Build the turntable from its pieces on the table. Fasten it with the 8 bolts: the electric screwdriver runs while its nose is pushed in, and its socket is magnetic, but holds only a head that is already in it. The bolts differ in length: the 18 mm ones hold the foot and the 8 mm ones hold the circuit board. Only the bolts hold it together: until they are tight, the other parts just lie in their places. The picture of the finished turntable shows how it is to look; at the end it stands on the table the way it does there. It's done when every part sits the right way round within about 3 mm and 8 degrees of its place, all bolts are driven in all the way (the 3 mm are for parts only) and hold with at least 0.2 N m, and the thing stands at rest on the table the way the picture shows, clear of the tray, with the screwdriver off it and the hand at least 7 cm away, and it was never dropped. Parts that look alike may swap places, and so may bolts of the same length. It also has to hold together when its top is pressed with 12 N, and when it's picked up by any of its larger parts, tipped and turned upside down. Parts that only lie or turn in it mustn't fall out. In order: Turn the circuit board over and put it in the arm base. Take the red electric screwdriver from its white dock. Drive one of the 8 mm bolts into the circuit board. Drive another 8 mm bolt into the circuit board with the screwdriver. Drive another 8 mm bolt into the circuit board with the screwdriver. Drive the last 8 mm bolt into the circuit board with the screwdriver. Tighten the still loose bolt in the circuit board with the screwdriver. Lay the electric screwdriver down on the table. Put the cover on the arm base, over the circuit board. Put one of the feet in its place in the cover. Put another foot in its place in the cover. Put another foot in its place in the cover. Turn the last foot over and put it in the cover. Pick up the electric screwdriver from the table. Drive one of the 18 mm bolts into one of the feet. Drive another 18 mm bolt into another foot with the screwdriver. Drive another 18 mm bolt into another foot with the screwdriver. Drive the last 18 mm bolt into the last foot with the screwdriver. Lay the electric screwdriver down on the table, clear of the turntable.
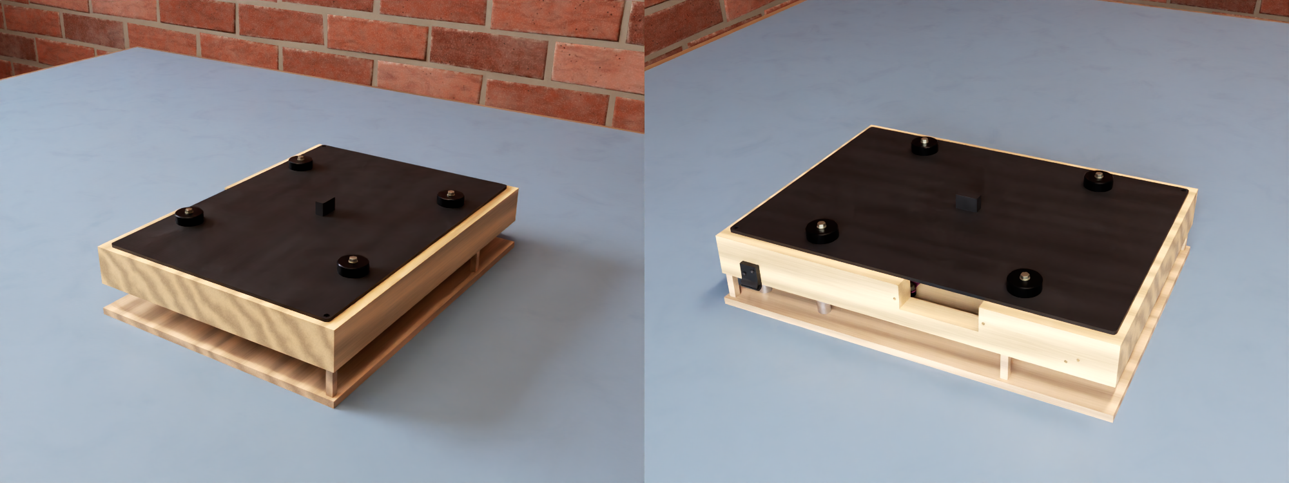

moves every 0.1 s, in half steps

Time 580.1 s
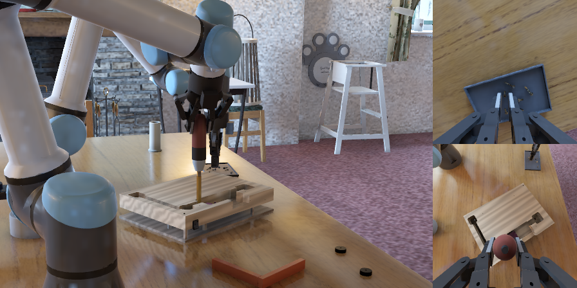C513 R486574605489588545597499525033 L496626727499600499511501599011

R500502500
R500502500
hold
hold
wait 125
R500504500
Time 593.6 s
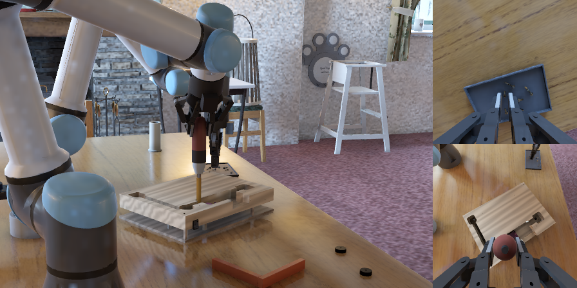C513 R486575605489588546597499525033 L496626727499600499511501599011

hold
hold
hold
hold
hold
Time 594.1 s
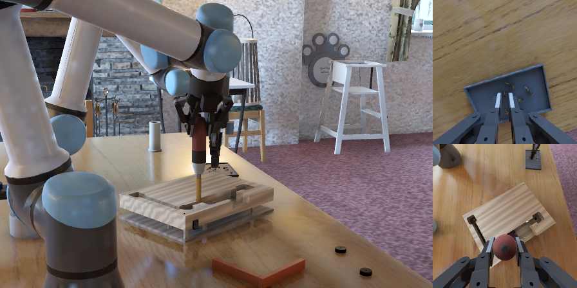C513 R486575605489588546597499525033 L496626727499600499511501599011

hold
hold
hold
R500502500
R500496500
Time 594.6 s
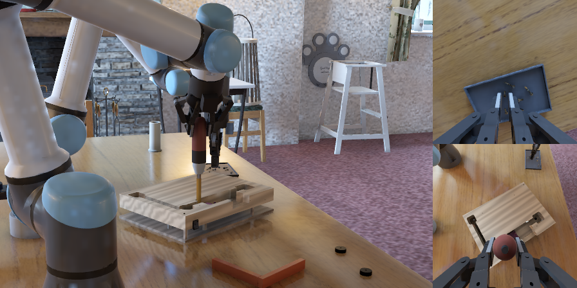C513 R486575605489588546597499525033 L496626727499600499511501599011

hold
hold
hold
hold
hold
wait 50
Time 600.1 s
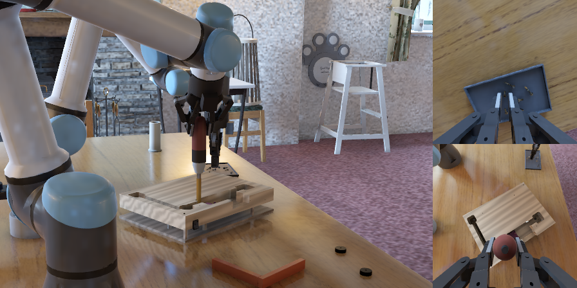C513 R486575605489588546597499525033 L496626727499600499511501599011

R500498500
R500492500
R500486500
R500480500
R500480500
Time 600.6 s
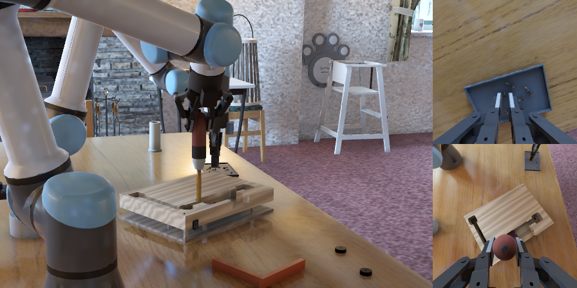C513 R486572605489588545597499525033 L496626727499600499511501599011

R500478500
R500476500
R502476500
R502482500
R500490500
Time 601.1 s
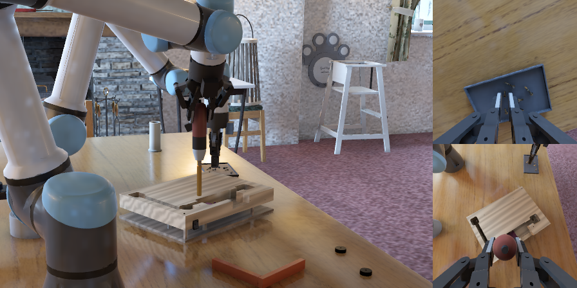C513 R486567605489588545597499525033 L496626727499600499511501599011

hold
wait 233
L500502500
L498506500
L498510500
L498510500
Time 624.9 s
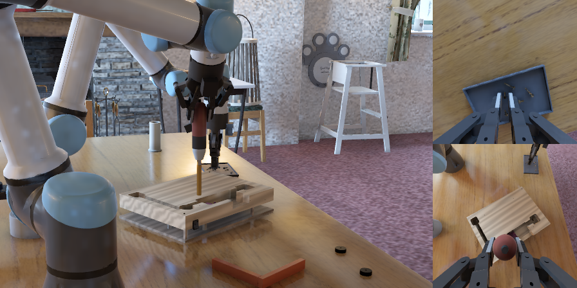C513 R486567605489588545597499525033 L496626727499600499511501599011

L500508500
L500508500
L500508500
L500508500
L500500500
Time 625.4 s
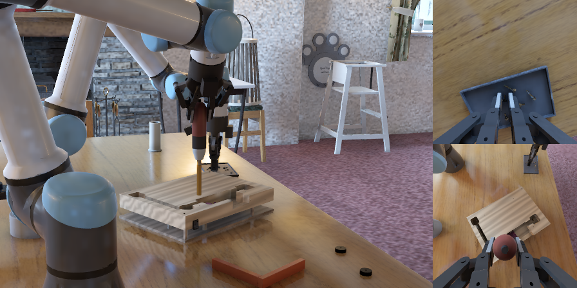C513 R486567605489588545597499525033 L496629727499600499511501599011

hold
hold
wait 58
L500500500500500500489
hold
hold
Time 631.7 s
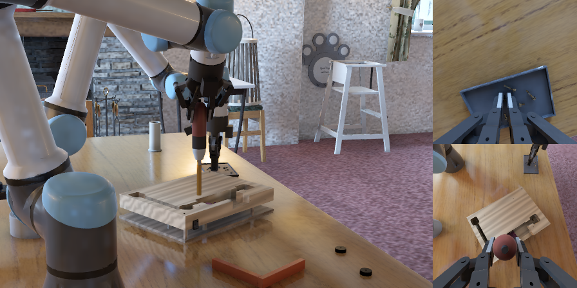C513 R486567605489588545597499525033 L496628727499600499511501599006

hold
L500498498
L502490498
L504484496
L506492488
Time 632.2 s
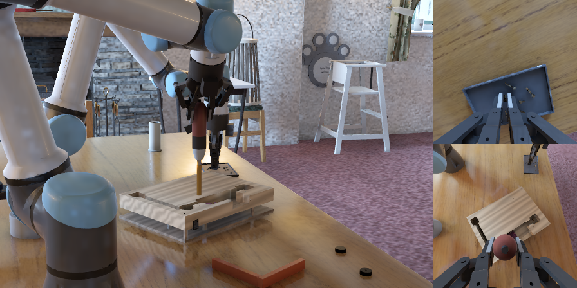C513 R486567605489588545597499525033 L496627726499600499511501599006

L508504482
L506512488
L504512496
hold
L500502500
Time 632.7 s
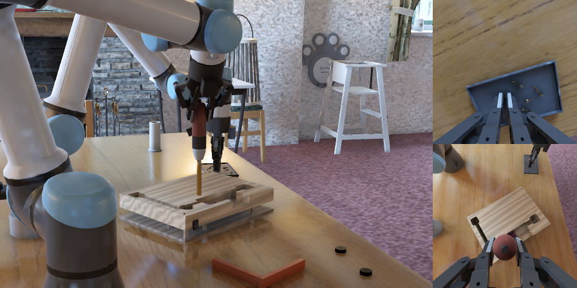C513 R486567605489588545597499525033 L498628724499600499511501599006

hold
hold
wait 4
L500500500500500500515
L500500500500500500506
hold
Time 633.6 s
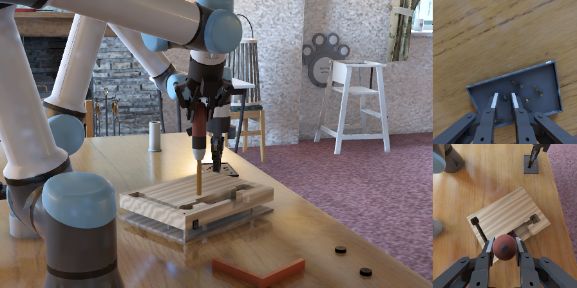C513 R486567605489588545597499525033 L498628724499600499511501599021

hold
hold
hold
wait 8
L500498500500500500503
L498490500
